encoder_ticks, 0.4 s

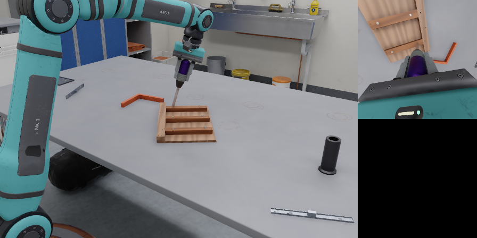R joints -12 13 90 11 88 -48, 719 182 151, -23 15 -96, -82 51 27, 35. Base. Camera 40 -858 526, 49 77 -41, 84 -54 -1
1913,2196,3072,2176,3053,1507,35,0,0,2048

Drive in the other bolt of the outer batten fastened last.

1939,2230,3039,2224,3112,1482,25,0,0,2048
